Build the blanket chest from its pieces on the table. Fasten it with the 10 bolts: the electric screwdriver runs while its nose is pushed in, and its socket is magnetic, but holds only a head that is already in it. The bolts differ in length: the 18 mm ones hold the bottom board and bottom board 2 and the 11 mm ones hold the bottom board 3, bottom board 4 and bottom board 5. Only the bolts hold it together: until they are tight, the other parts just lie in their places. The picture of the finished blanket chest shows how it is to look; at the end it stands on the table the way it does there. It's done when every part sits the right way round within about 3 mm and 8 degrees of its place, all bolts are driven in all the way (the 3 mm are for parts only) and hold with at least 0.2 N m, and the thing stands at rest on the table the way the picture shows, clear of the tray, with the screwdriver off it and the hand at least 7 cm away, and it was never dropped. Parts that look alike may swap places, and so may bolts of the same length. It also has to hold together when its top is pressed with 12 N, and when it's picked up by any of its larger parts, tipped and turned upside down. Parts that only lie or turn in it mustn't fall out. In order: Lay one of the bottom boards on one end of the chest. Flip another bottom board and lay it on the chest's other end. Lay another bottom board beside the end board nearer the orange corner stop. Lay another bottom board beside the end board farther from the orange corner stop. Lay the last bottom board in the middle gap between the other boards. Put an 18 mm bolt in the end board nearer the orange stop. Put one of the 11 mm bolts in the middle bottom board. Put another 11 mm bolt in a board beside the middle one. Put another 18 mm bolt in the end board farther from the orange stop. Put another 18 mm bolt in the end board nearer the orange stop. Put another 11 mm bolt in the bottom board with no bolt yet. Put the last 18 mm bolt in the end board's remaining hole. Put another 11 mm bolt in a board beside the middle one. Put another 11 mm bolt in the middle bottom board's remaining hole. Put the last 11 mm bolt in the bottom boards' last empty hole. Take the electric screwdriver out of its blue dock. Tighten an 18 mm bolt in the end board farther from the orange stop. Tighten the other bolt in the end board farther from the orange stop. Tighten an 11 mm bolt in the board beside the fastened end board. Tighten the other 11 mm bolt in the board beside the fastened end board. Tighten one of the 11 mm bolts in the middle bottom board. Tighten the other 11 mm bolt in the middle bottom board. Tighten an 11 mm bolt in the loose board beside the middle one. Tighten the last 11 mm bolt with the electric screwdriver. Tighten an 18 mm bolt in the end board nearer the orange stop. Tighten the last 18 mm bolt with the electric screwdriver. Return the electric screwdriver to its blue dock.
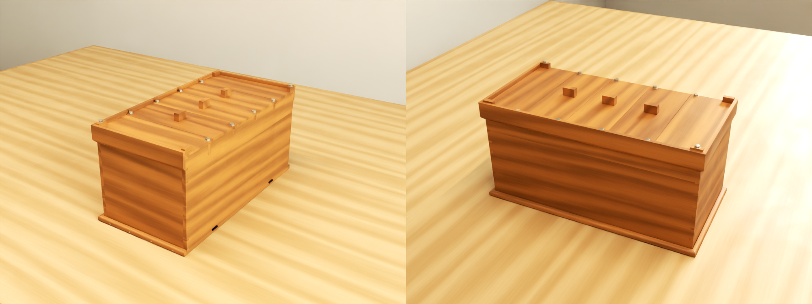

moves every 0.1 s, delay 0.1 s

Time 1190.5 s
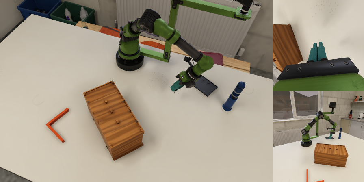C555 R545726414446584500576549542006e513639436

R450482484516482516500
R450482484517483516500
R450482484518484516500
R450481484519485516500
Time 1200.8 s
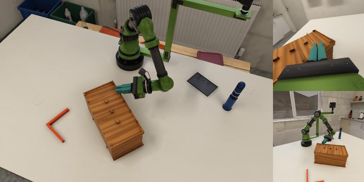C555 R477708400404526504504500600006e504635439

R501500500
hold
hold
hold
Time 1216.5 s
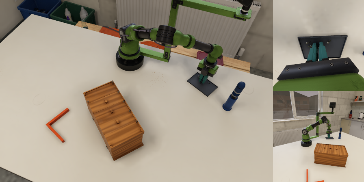C555 R595749445496600494578499437010e531654433

R497491496
R494489492
R491490489
R491492489
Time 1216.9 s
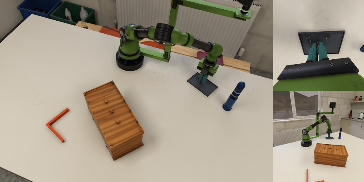C555 R594745443496600494578499437010e528652433

R493494491
R496497495
hold
hold
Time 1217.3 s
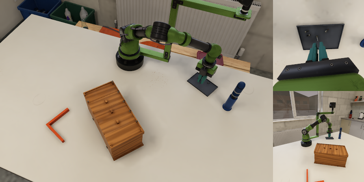C555 R591743440496600494578499437010e525650432

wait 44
R501501501
R503502504
R506504508
R510506512
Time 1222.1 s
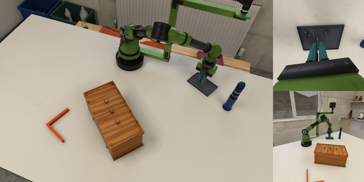C555 R592743440496600494578499437010e526650433

R511508514500499500500e513509501
R510509512
R507508509
R504508504
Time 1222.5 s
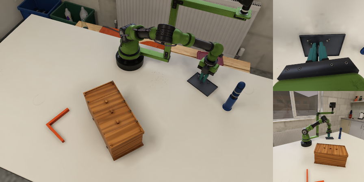C555 R596746446496600494578500438010e531654433

R501507501
R500504500
R500502500
R500501500500499500490
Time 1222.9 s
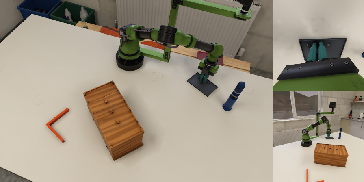C555 R597749447496600494578500438010e532655434

hold
R500501500500500500500
hold
hold
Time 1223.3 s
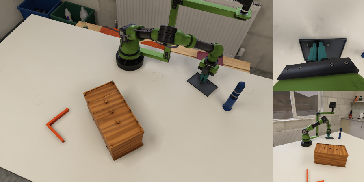C555 R597749447496600494579500438006e532655434

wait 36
R500500500
R500498500
R499494500
R499491499
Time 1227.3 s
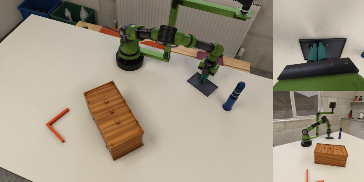C555 R597748447496600494579500438006e532655434

R499488494499497501500
R498486486498493502500
R496486476497487504500
R494486466496482506500
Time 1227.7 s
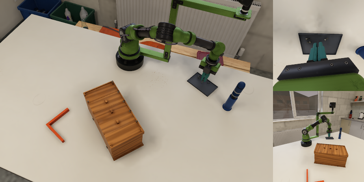C555 R596743443494599492583500445006e531652434

R491486458495478508500e494498498
R489487453495476509500
R486488451495474510500
R483487451495474511500
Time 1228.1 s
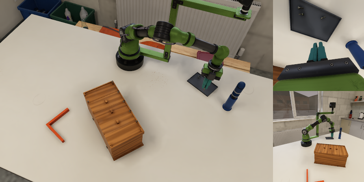C555 R592737424487597481597508475006e528651434

R481486452496474512500
R479486453497475513500e491497497
R477487455497475513500
R475488456497475514500
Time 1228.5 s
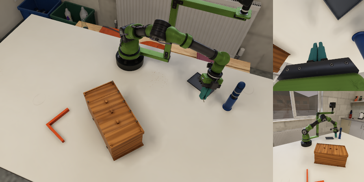C555 R583731403479593469596526513006e525649433

R474486456498476515500
R472486457499476516500
R470487459499477517500
R469486460499477517500e487496497
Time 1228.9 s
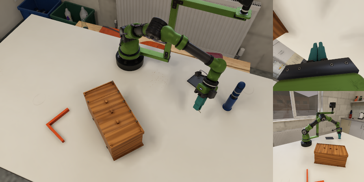C555 R571725383472586458577547544006e521647433

R467486461500478518500
R465487463500479518500
R463487465500479519500
R462487466501479520500
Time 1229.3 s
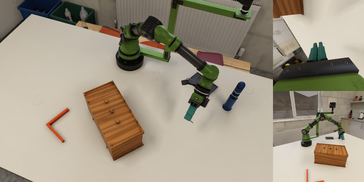C555 R558720368466579448548562562006e515644432

R461487467502480521500
R460487468502482521500
R459487470503483522500
R458486472503483522500e484495500
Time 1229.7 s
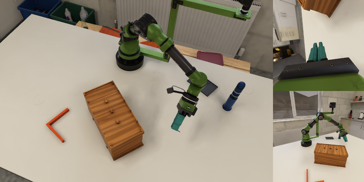C555 R539714351459567438501568573006e509642432

R457487475503483522500
R456488477503484523500
R455487478504485524500
R454487479504486524500
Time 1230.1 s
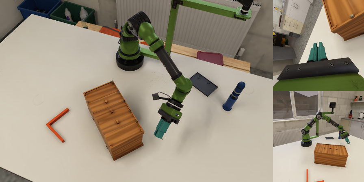C555 R520708340455555430460558571006e503639433

R454487482504487524500
R453487484504488525500
R452488486505489525500
R454488487505490525500
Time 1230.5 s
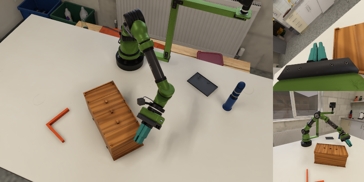C555 R499702332451542424429531563006e498637434

R460492490504492522500e489500500
R467497492503494518500
R477501495502496512500
R487504498502498507500
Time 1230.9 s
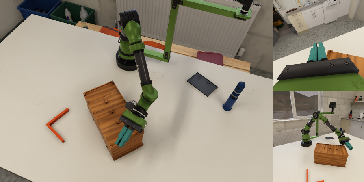C555 R482699328448531420417504555006e493637434

R495503499501499503500
hold
hold
R500500500
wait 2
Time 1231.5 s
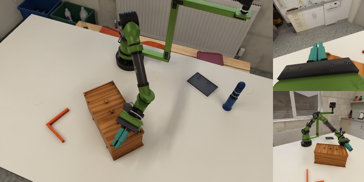C555 R480700327448529420416500554006e493637434

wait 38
R499500501
R497501502
R494501503
R489502506
R486503508
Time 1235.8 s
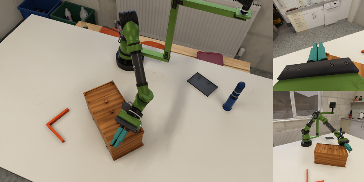C555 R478701328448529420416500554006e492637434

R488504507
R492504505
R496504502
R498504501
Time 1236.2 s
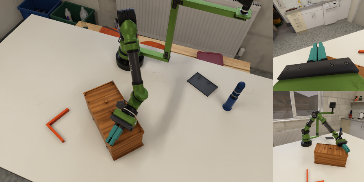C555 R474702331448529420416500554006e490636435

R499504500
R500503500
R501501501
R501501501
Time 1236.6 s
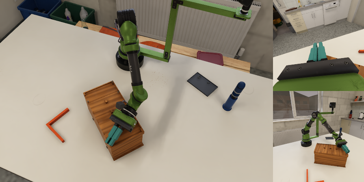C555 R473704331448529420416500554006e490636435

hold
R499501500
hold
R499500499
R500500498
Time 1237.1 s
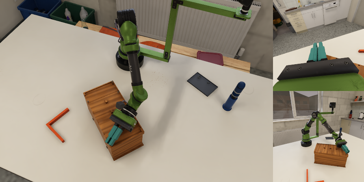C555 R473704331448529420416500554006e490636435

hold
R502501499
R502501500
hold
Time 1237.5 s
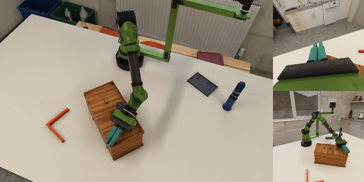C555 R473704331448529420416500554006e490637434

R502500501
R501500501
R500500501
R499500501
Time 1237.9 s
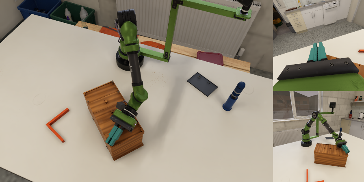C555 R474704331448529420416500554006e490637435

R498500500
R499501499
R500501499
hold
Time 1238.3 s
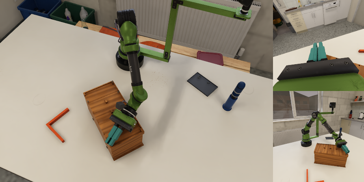C555 R473705331448529420416500554006e490637435

hold
hold
hold
hold
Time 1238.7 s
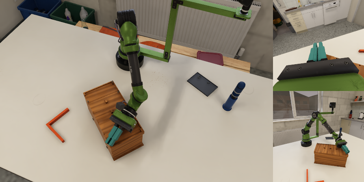C555 R473705331448529420416500554006e490637434

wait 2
R500501500
R501502500
R501502500
R500503500
R500503500
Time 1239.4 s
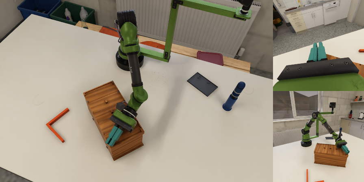C555 R474705331448529420416500554006e490637434

R500502500
R500502500
hold
R500501500
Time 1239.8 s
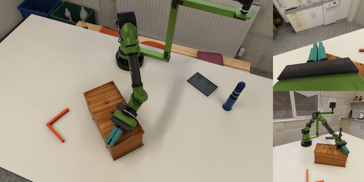C555 R474706331448529420416500554006e490637434

hold
hold
hold
R500501500
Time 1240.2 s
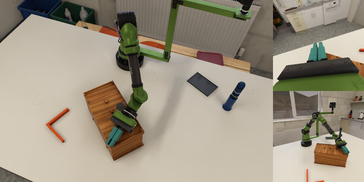C555 R474707331448529420416500554006e490637433

R500501499
hold
R501501499
hold
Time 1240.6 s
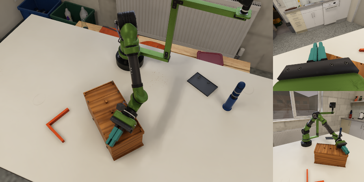C555 R474707331448529420416500554006e491638433

R501502500
R501502500500500499515
R500502500500500499514
hold
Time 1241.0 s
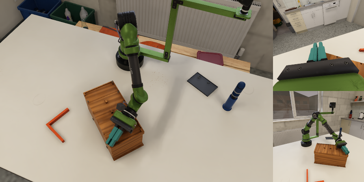C555 R474707331448529420416500555006e491638433

hold
hold
R500500500
hold
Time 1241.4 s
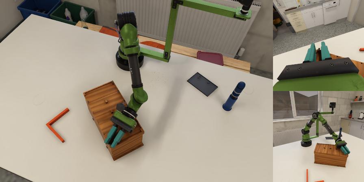C555 R474707331448529420416500554021e490638433

hold
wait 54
R500498500
R501495500
R502492500
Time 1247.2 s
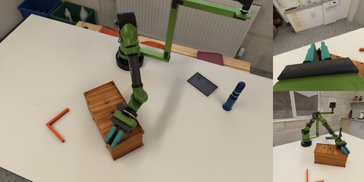C555 R474707331448529420416500554020e490638433

R506489501500500498500
R514486502501501495500
R524485504502502493490
R534486507503502490500
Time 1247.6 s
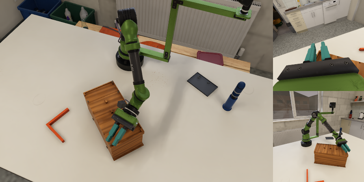C555 R477702332449532420417503555020e491635436

R541489510504503487500
R546492512504504485500
R548495515505505485500
R549498517505505485500e506499503
